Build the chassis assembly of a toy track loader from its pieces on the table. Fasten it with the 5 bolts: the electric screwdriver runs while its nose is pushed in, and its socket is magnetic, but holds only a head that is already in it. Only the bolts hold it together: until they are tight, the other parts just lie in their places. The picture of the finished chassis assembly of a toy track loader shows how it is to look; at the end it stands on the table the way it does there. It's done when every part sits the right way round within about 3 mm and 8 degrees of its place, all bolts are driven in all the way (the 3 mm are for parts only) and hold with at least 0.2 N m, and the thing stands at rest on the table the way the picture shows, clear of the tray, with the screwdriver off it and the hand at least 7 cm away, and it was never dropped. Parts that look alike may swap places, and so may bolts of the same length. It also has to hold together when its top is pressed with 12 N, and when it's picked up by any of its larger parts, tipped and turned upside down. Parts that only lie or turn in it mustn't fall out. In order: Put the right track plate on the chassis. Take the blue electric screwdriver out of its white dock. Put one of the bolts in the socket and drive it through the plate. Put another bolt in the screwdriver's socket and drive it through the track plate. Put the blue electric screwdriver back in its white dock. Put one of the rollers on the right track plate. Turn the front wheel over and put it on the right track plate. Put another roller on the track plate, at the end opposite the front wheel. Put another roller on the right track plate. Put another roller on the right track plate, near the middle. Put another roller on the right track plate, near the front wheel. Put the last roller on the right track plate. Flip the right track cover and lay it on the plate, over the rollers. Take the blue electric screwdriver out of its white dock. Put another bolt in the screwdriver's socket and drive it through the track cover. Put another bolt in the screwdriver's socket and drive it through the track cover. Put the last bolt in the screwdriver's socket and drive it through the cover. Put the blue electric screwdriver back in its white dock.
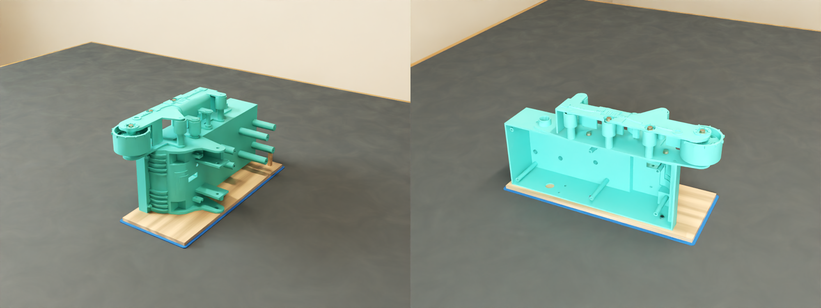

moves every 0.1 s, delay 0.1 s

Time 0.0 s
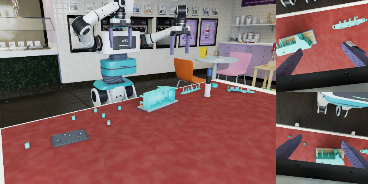C517 R472527588500600500582500557128e420494546 L570539587500600500582500557128e578499657

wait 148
R500498500 L500498500
R500491500e500491500 L500491500e500491500
R500483500e500482500 L500483500e500482500
R500480501e500479500 L500480500e500479500
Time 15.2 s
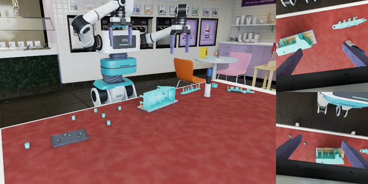C517 R472524588500600500582500557128e420493546 L570536587500600500582500557128e578498657

R500483500e500483500 L500483500e501483500
R500490500 L500490500
L500497500
hold
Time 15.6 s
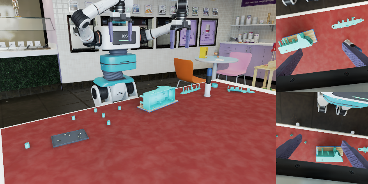C517 R472518588500600500582500557128e420486546 L570530587500600500582500557128e578490657

hold
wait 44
R500500499
R497502497500503500500e493498499 L502503502
R494505494500506500500e485497499 L504507504e504498508
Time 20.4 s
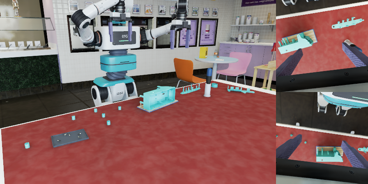C517 R472518588500600500582500557128e420486546 L570530587500600500582500557128e578490656

R488510489500511500500e473497500 L507513507e505496513
R483515483500517500500e460497502 L510519510500499500500e506497518
R477520475500523500500e449497506 L513526514
R472525470500528500500e443501509 L517533517500499500500
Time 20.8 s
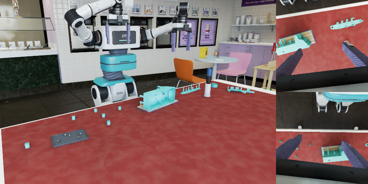C517 R468522584500600500589500546128e409484546 L572535589500600500582500557128e580489662

R471527468500531500500e447510509 L520538519500498500500
R471528468500532500500 L522541520
R471529468500532500500 L522542520500498500500e509517524
R471529467499532500500 L521541520
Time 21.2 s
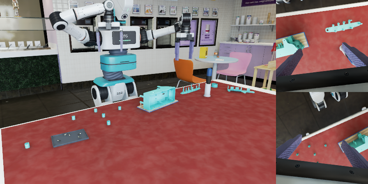C517 R455535569500600500600500497128e385489549 L581552598500600500580500559128e585497672

R470529468499532501500 L521541521500499500500
R470528469499531501500 L522541521501499500500
R474524472499526500500 L523540521501498500500
R478518477500521500500 L523541521500498500500
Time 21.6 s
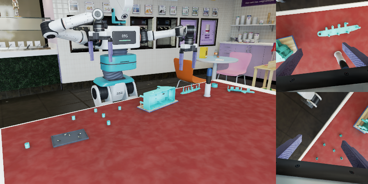C517 R442548555500600500587500450128e369501554 L591571607500600500579500561128e588505682

R484512485500515501500 L523542521
R490508491499510501500 L523542521500498500500
R495504496499505501500 L520540518
R498501499 L517536514500499499500
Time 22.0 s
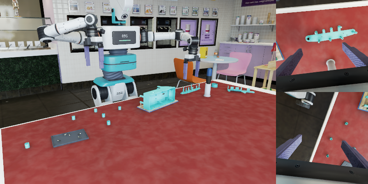C517 R434554548500600500572500430128e363506559 L601589617499600501578500563128e589512690

L512530510
L508523508
L505515505500499500500
L502510502
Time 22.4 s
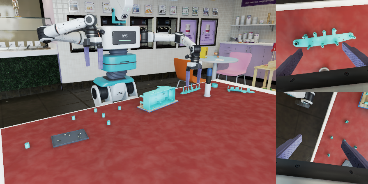C517 R434554547500600500571500429128e362506559 L606603622500600501577500564128e588517692

L500505500
hold
hold
L500500500
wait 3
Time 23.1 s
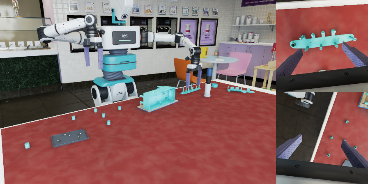C517 R434554547500600500571500430128e362506559 L607606622500600501577500564128e588518692

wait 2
L499503500
L499507500
L499511499499501499500
L499513499
L498513500
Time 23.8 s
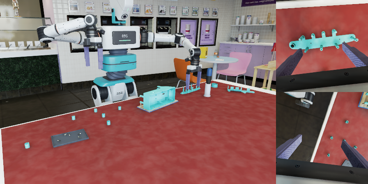C517 R434554547500600500571500430128e362506559 L607608622500600501577500564128e588519692

L499512500
L500509500
L500506500
hold
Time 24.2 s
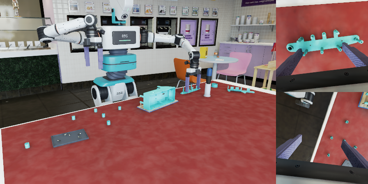C517 R434554547500600500571500430128e362506559 L606614622501600500577500564128e588521691

hold
L500500499500500500460
L500500499500500500460
L500500500500500500460
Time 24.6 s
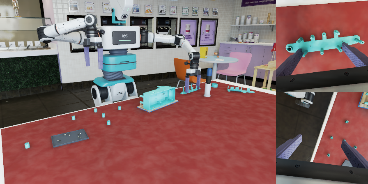C517 R434554547500600500571500430128e362506559 L606614622501600500577500564128e588521691

L500500500500500500460
L500500500500500500490
L500500500500500500490
L500500500500500500490
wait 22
L500497500
L500494500
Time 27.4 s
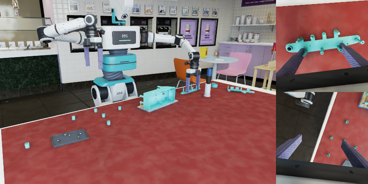C517 R434554547500600500571500430128e362506559 L606614622501600500577500564113e588521691

L499488498
L497483496
L493477492
L488472487
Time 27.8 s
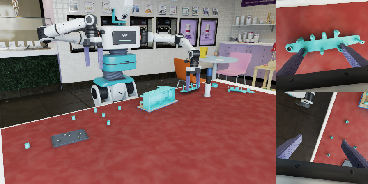C517 R434554547500600500571500430128e362506559 L606610621501600500577500564113e588519691

L483468480e501487488
L478466475500499501500
L474467471
L471469469
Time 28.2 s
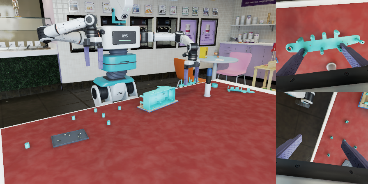C517 R434554547500600500571500429128e362506559 L599596613501600500576500564113e589515687

L470474466
L469479463500499500500
L468486462
L468491461e489493461
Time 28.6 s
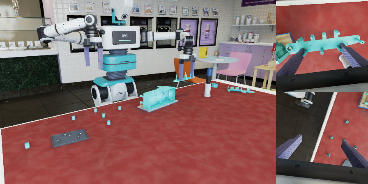C517 R434554547499600500571500430128e362506559 L585584598500600500576500565113e587511673

Re498498502 L467496461
L466499460499499500500
L465501459
L465501458
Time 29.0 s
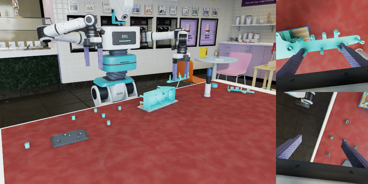C517 R434554547500600500571500430128e362505559 L571582580500600500575500566113e581509654

L465501458
L466501459499499500500
L470502462
L473503467
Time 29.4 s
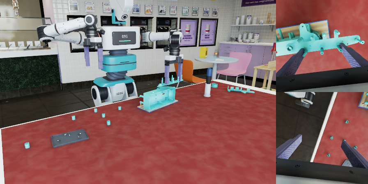C517 R434554547499600500571500430128e362505559 L556582561500600500575500567113e569510635

L479505475
L486505482
L493505489
L498505494500499500500
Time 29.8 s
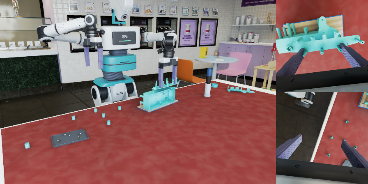C517 R434554547499600500571500430128e362505559 L546584550500600500574500567113e557512624

L500503498
hold
hold
hold
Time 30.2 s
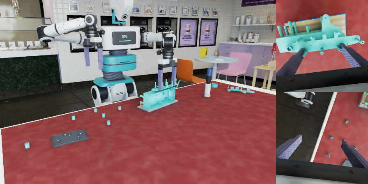C517 R434554547500600500571500430128e362505559 L545585548500600500574500567113e555513623

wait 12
L500501500
L500503500499500499500
L500504500
L500504500
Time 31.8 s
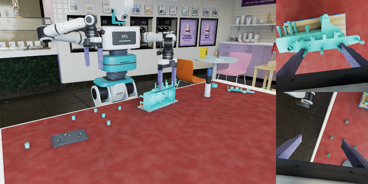C517 R434554547500600500571500430128e362505559 L545586548501600499574500567113e556513623

L501504500
L501504500
L500503500
L500502500
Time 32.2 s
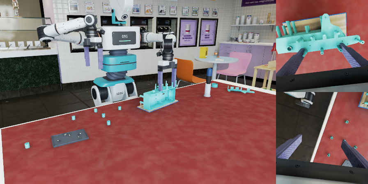C517 R434554547500600500571500430128e362505559 L545588548501600499574500567113e556514623

L500502500
L500502500
L500502500
hold
hold
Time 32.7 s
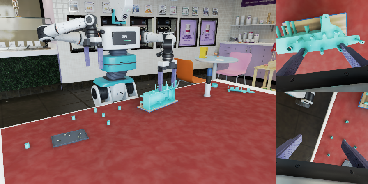C517 R434554547500600500571500430128e362505559 L545588548501600499574500567113e556515623

hold
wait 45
L501502500500500501514
L501502500500500501509
hold
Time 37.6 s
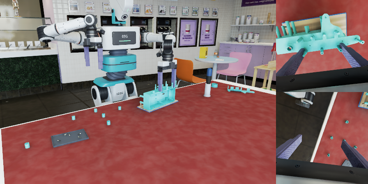C517 R434554547500600500571500430128e362505559 L545589548501600500574500567113e555515623

hold
L500501500
hold
hold
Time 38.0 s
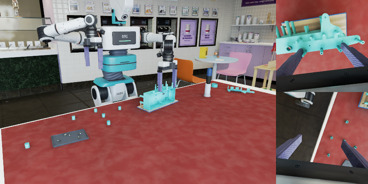C517 R434554547500600500571500430128e362505559 L546589548501600500574500567122e556515623

hold
L500499500
L500496499
L500490499
L500484500
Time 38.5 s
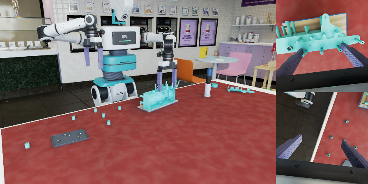C517 R434554547500600500571500430128e362505559 L546588548500600499574500567122e556515623

L501476501
L503467502500499500500
L505459502500497500500
L507454503500496500500
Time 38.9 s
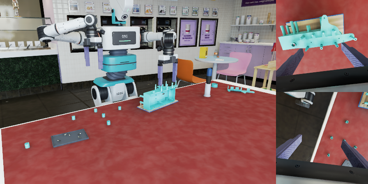C517 R434554547500600500571500430128e362505559 L546578548500600499574500568122e556509624

L507451504500496500460
L508449504501496500460
L511452505501496500460
L514457508500496500500
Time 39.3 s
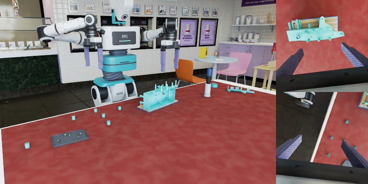C517 R434554547500600500571500430128e362505559 L550556550501600499569500572122e555499625

L520465513500496500460
L527473516500496500469e511484513
L534483519500496500500
L541493522501496500500
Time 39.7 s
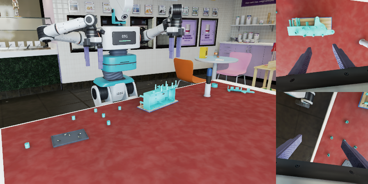C517 R434554547500600500571500430128e362505559 L558540555500600499565501576064e557491629

L545500525501496500500
L546500526500496500500
L547499526500496500500
L546499525500496500500
